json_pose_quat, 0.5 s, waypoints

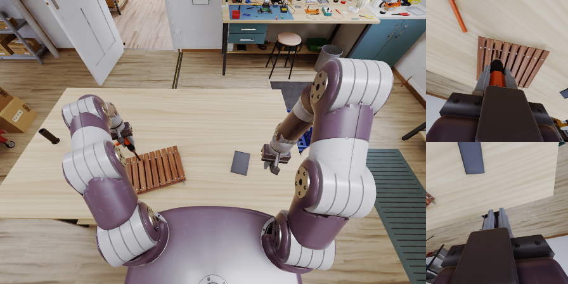R 351 -220 1054, -1 1 -100, -11 -99 -1, 12. L 496 436 979, -1 0 -100, 34 -94 0, 31. Base. Camera 14 3 1731, 55 1 -83, 2 -100 0
{"right": {"position": [0.351, -0.220, 1.054], "rotation": [0.003, -0.998, 0.056, 0.003], "gripper": 0.012}, "left": {"position": [0.496, 0.436, 0.979], "rotation": [0.000, 0.985, 0.172, -0.007], "gripper": 0.031}, "base": [0.000, 0.000, 0.000]}

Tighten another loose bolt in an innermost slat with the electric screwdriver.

{"right": {"rotation": [0.003, -0.998, 0.056, 0.004]}, "left": {"position": [0.498, 0.435, 0.978], "rotation": [-0.002, 0.985, 0.171, -0.007], "gripper": 0.000}}
